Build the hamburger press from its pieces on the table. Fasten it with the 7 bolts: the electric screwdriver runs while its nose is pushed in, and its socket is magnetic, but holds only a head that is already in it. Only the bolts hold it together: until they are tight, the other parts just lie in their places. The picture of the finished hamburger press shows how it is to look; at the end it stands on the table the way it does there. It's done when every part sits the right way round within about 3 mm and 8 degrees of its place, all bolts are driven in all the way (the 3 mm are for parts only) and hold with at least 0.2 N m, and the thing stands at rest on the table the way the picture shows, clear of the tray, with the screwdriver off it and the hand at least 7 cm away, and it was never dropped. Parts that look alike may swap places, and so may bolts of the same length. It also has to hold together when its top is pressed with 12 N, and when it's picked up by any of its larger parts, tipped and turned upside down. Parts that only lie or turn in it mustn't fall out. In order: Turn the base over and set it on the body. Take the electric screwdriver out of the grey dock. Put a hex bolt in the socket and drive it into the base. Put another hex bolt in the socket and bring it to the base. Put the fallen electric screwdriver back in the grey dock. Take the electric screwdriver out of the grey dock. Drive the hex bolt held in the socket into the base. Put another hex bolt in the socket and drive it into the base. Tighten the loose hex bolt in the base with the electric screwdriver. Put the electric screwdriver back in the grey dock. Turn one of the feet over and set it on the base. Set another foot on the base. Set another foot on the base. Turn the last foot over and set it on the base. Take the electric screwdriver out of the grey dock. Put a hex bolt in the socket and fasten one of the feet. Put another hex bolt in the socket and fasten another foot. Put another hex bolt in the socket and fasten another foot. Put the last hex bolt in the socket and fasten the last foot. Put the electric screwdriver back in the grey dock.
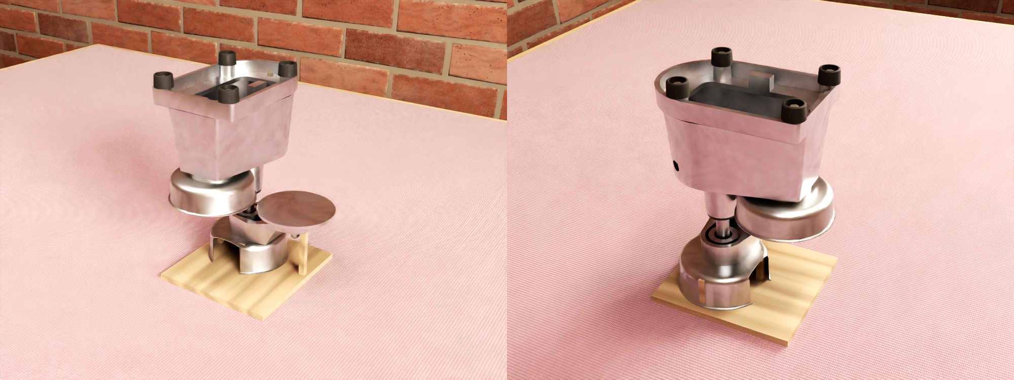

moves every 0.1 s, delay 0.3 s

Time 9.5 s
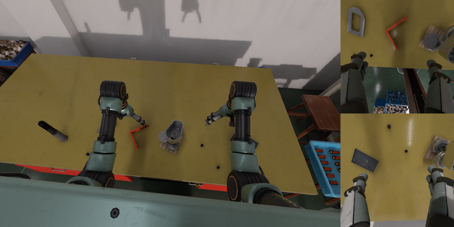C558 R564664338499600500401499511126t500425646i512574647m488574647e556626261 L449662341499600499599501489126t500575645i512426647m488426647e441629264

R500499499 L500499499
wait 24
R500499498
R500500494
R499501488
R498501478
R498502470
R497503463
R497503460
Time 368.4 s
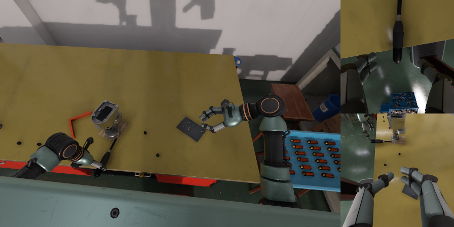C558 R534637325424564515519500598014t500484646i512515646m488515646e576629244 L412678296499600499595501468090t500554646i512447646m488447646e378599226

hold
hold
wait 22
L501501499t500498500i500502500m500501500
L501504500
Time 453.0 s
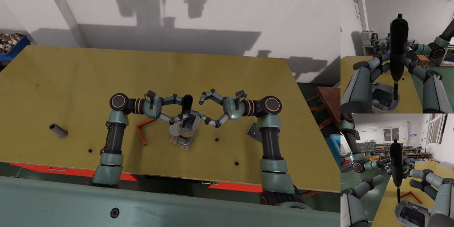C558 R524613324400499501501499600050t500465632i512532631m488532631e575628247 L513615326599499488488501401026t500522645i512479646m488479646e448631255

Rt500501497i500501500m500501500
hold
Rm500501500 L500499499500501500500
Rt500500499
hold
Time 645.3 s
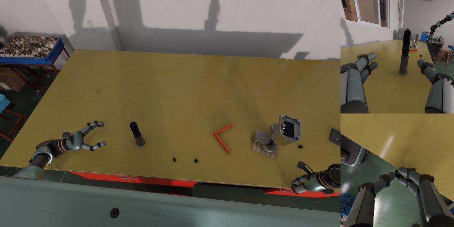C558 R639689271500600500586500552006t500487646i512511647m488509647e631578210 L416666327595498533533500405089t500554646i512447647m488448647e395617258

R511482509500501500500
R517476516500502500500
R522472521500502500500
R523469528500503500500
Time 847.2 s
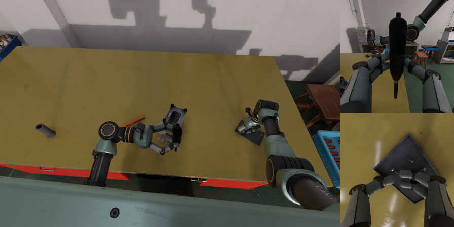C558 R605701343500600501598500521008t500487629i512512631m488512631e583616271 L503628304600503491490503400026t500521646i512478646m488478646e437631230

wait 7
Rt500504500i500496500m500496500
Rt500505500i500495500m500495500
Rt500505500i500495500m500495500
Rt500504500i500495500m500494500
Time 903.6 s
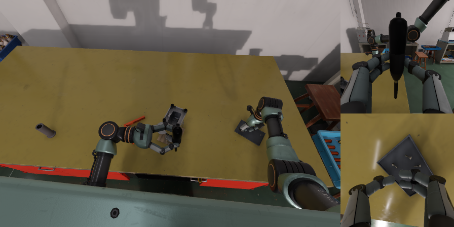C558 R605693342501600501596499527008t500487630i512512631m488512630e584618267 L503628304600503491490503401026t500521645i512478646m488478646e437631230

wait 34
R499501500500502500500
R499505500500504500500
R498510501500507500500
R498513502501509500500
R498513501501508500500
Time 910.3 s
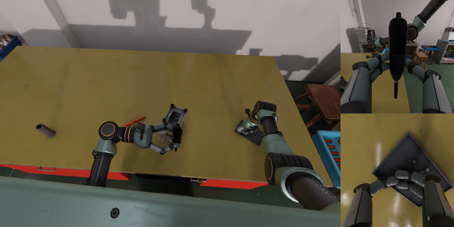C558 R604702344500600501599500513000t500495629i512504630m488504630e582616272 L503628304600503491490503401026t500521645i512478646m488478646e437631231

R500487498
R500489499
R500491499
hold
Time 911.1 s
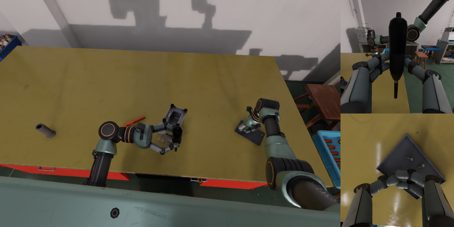C558 R604697343500600501599500513000t500495629i512504630m488504630e583617269 L503628304600503491490503401026t500521645i512478646m488478646e437631230

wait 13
R499498499
R494498497502500502500
R487497493504500505500
R479495488506501508500
R471492484508502511500 L500498498
R461490480510502515500 L501499498
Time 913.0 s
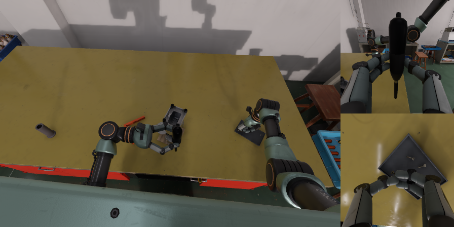C558 R601697342497600503599503513000t500495629i512504630m488504630e583619266 L503628304600503491490503400026t500521645i512478646m488478646e437631230

R456489478512502517500
R454490478512502518500
R455491478512503517500
R454491478512503518500
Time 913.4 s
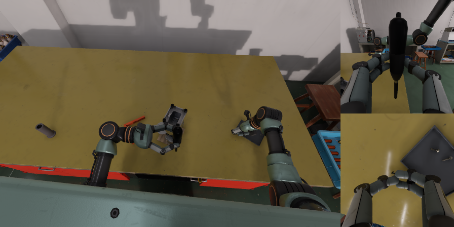C558 R586693336479596517597519512000t500495629i512504630m488504630e584625249 L503628304600503490490503401026t500521645i512478646m488478646e437631230

R455490477512502518500
R456489478512502517500
R456490477512502517500
R456490478512502518500i500498499 L500498499
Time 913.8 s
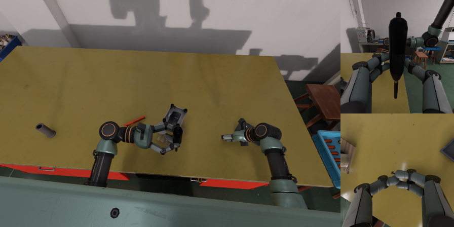C558 R567689328458584534591540514000t500495629i512504630m488504630e583628230 L503628304600503491490503401026t500521645i512478646m488478646e437631231

R456491478513503518500m500498499
R457491479513503517500
R457492479512502517500 L500499499
R457492481512502517500t500502498i500498499
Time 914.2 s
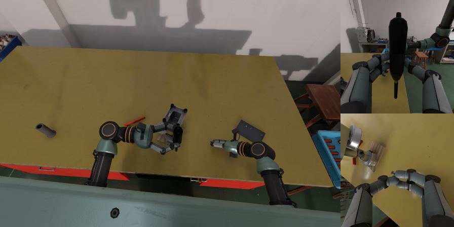C558 R548684320441565549580557519000t500495629i512504630m488504630e577628214 L503628304600503491490503401026t500521645i512478646m488478646e437631231

R456493480512502518500 L500500499
R455492478512502518500 L502501499
R456492478512502516500 L505503498
R460492480511502514500 L509506498
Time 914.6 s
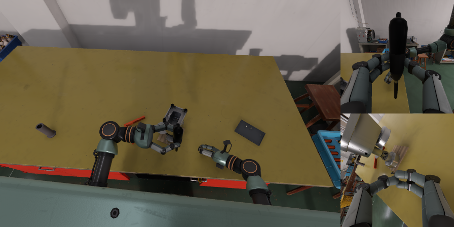C558 R530680312431539560565571528000t500495628i512504630m488504630e565627203 L504628304600503491490503401026t500521645i512478646m488478646e438631231

R466493483509502513500 L511508498
R477495489507501509500 L510509498
R485497493504500505500 L509510498
R493498496502500503500 L507510498
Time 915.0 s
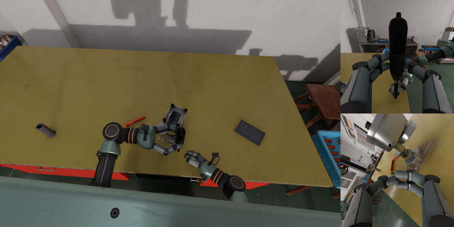C558 R514676305427515567551578537000t500495628i512503630m488504630e551625199 L507631304600503491491503400026t500521645i512478646m488478646e442631231

L504508499
L502506499
L500504499
L500502499
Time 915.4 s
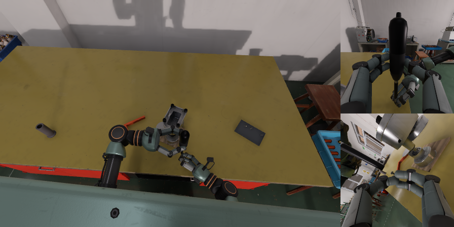C558 R510675303427508568547579540000t500495628i512503630m488504630e548625198 L510635303600503491490503401026t500521645i512478646m488478646e445631230

L499501499
hold
hold
hold
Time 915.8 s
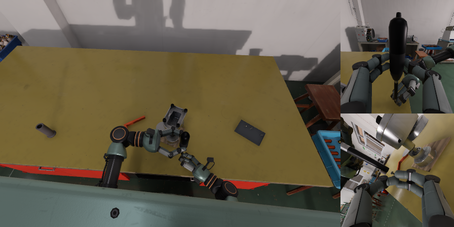C558 R510675303427508568547579540000t500495628i512503630m488504630e548625199 L510637303600503491490503401026t500521645i512478646m488478646e446631230

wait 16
R499497500505499496500
R499495500514498491500
R500495501516498489500
R500497501513498491500
R500498500507499494500
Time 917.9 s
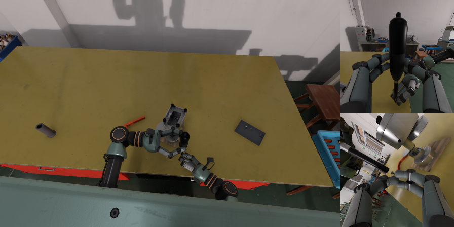C558 R510675303427508568549575544000t500495628i512503630m488504630e548625199 L510637303600503491490503401026t500521645i512478646m488478646e445631230

R500497500
R499496499494501506500
R498496497483501516500
R498497497483501516500
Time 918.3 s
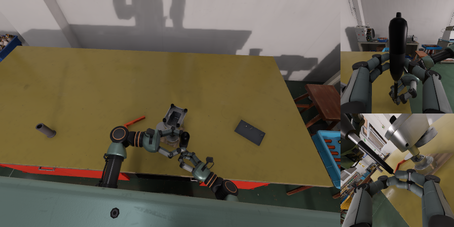C558 R510674304426506567556561556000t500495628i512503630m488504630e548625199 L510637303600503491490503400026t500521645i512478646m488478646e445631230

Li500518494
R500500499
R500503499
R500504500
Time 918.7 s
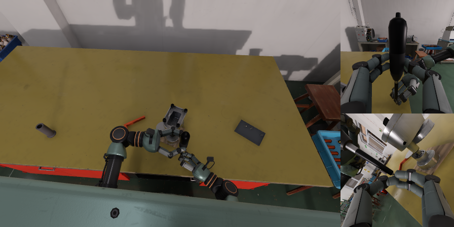C558 R509673303426506567545579543000t500495628i512504630m488504630e548625199 L510637303600503491490503401026t500521645i512478646m488478646e445631230

hold
R500500499
hold
hold
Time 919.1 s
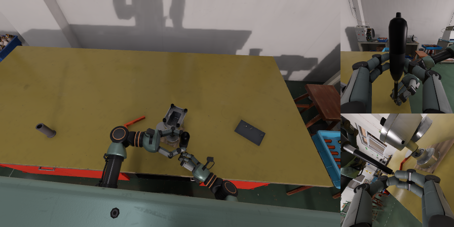C558 R509674303426505567545579543000t500495628i512504630m488504630e548625199 L510637303600503491490503400026t500521645i512478646m488478646e445631230

hold
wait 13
R500499500505494497500
R502498502515477491500
R504497503519469487500
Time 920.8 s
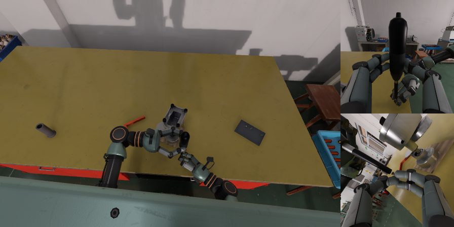C558 R509674303426505567545579543000t500495628i512504630m488504630e548625199 L510637303600503491490503401026t500521645i512478646m488478646e445631230

R504496503513479491500m500498499
R501496500500492499500
R498496496484500508500
R498496495478502511500
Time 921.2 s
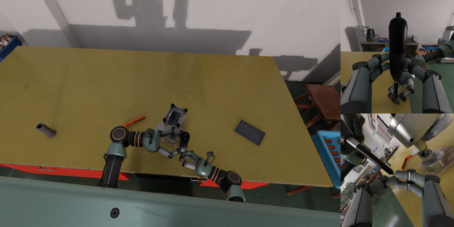C558 R510673303411505544538563568000t500495628i512504630m488504630e557630210 L510637303600503491491503400026t500521645i512478646m488478646e445631230

R499498497486501507500
R500500500
R500502501
R500503500
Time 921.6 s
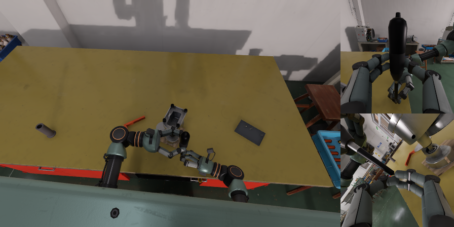C558 R510672302410505542530578555000t500495628i512504630m488504630e557630210 L510637303600503491490503401026t500521645i512478646m488478646e446631230

hold
R499501498
hold
hold
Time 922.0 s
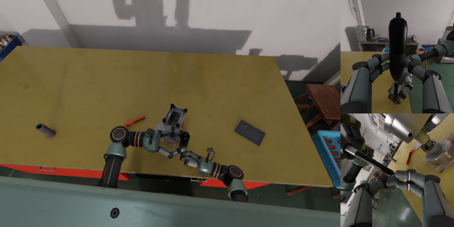C558 R510673303409505542529579554000t500495628i512504630m488504630e557630211 L510637303600503491490503400026t500521645i512478646m488478646e445631230

hold
hold
R500499499
hold
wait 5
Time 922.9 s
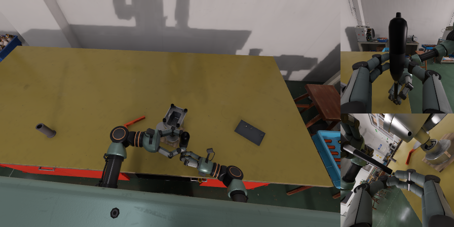C558 R510674302409505542529579554000t500495628i512504630m488504630e557630211 L510637303600503491490503400026t500521645i512478646m488478646e445631230

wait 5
R500499500504496499500
R501498502515480496500
R502496503524467494500
R503495504519474495500
R501496501504489499500
R499496497486498502500
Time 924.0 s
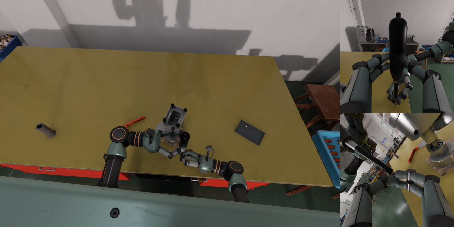C558 R510673303402504520518566573000t500495628i512504630m488504630e560632223 L510637304600503491490503401026t500521645i512478646m488478646e445631231

R498496495476500504500
R499498497482501503500t500502499 L500499498
R500500500
R500502501
